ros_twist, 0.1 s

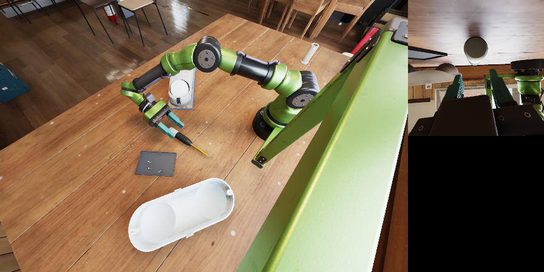R 285 309 61, -88 -10 -47, 17 -98 -12, 50. Camera 21 451 527, 30 -36 -88, -77 -64 0

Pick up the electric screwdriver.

twist: {linear: {x: 0.021, y: 0.007, z: -0.033}, angular: {x: -0.30, y: -0.02, z: -0.29}}
gripper: {position: 0.050}
